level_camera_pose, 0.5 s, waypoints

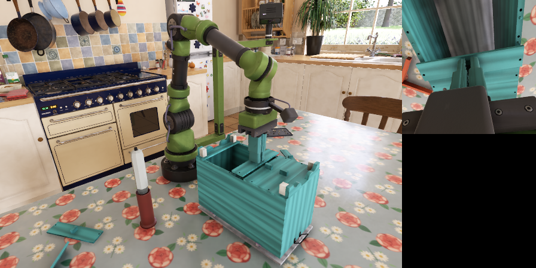R 128 296 543, 0 100 -1, 73 0 68, 7. Camera 500, -2 39 92, 100 5 0
R532574386500600499573500568007

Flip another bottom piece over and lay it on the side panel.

R532576385500600500573500568000
